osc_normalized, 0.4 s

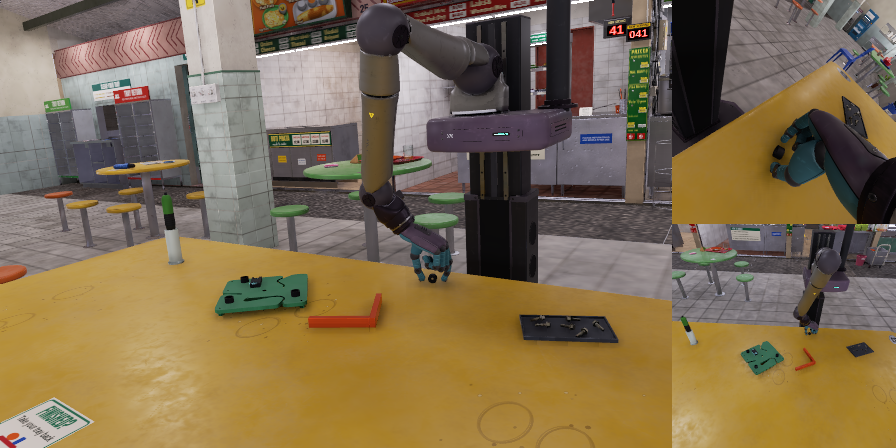R 244 -48 17, -9 -3 -100, -30 95 0, 21, tips 15 22 124, 16 72 126, 6 43 74, -10 40 66, -22 39 60. Base. Camera 1306 466 421, -79 -58 -22, -57 81 -8

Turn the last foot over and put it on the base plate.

[-0.011, -0.010, 0.001, 0.133, -0.419, -0.002, 0.56, 0.000, 0.000, 0.000, 0.000, 0.000, 0.000, 0.000, 0.000, 0.000, 0.000, 0.000, 0.000, 0.000, 0.000, 0.000, 0.000, 0.000, 0.000]
